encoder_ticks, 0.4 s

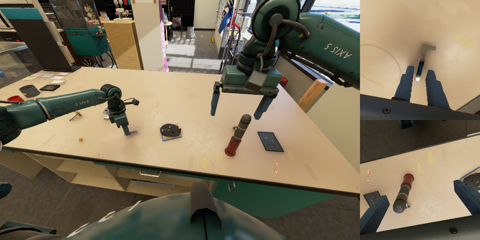R joints 96 32 -71 106 -79 109 -103, 403 -105 275, 0 0 -100, 0 100 0, 110. L joints 76 53 -90 82 -92 80 -27, 493 331 28, -8 -5 -100, -82 -56 9, 22. Torso joints 334. Base. Camera 111 11 506, 72 10 -69, 14 -99 0
3135,2409,1235,3259,1150,3288,879,110,2910,2657,1029,2979,999,2963,1737,22,334,0,0,2048

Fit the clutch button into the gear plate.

3135,2409,1235,3259,1150,3288,879,110,2899,2653,1027,2972,994,2949,1734,22,334,0,0,2048
